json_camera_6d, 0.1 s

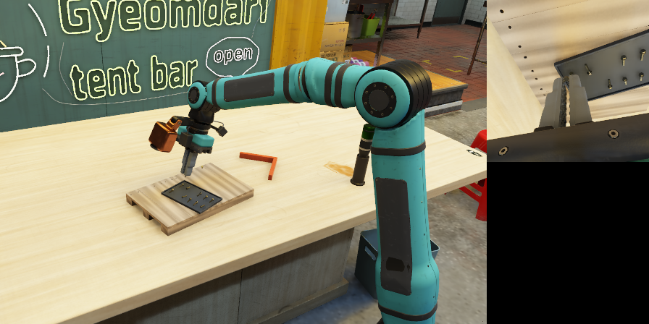R -166 25 1309, -28 93 25, 71 37 -60, 6. Base. Camera 725, 7 -88 -47
{"arm": {"position": [-0.166, 0.025, 1.309], "rotation": [0.651, -0.012, 0.759, 0.707, 0.373, -0.600], "gripper": 0.006}, "base": [0.000, 0.000, 0.000]}

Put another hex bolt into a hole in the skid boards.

{"arm": {"position": [-0.163, 0.006, 1.343], "rotation": [0.719, -0.374, 0.585, 0.695, 0.382, -0.609], "gripper": 0.000}, "base": [0.000, 0.000, 0.000]}
